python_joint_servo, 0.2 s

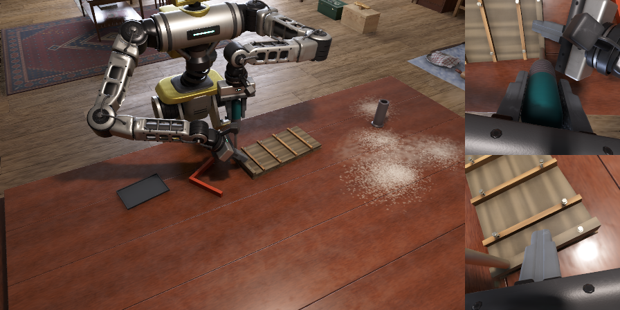R joints 50 38 -80 106 71 -40 -23, 386 16 45, 10 71 -70, 99 -14 0, 0. L joints 87 18 -84 111 89 -96 83, 342 9 199, 0 0 -100, -18 -98 0, 34. Torso joints 397. Base. Camera 1241 -427 880, -69 32 -65, 43 90 -1
right.servo_j([0.864, 0.655, -1.398, 1.851, 1.244, -0.703, -0.397])
right.gripper.move(0.000)
left.servo_j([1.516, 0.315, -1.458, 1.946, 1.558, -1.679, 1.446])
left.gripper.move(0.034)
torso.move(0.397)
base.move(0.000, 0.000, 0.000)

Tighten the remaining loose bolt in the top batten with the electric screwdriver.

right.servo_j([0.864, 0.652, -1.403, 1.842, 1.242, -0.709, -0.396])
left.servo_j([1.509, 0.317, -1.464, 1.945, 1.551, -1.673, 1.443])
left.gripper.move(0.000)
